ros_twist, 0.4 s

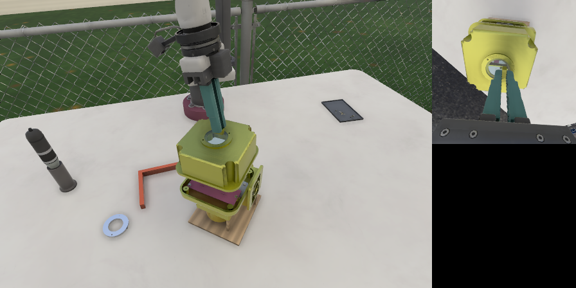R 498 -47 287, 12 14 -98, -77 64 -1, 7. Camera 866 -125 561, -74 15 -65, 22 97 -4

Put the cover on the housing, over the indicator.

twist: {linear: {x: -0.002, y: 0.002, z: -0.017}, angular: {x: -0.04, y: -0.01, z: 0.00}}
gripper: {position: 0.000}
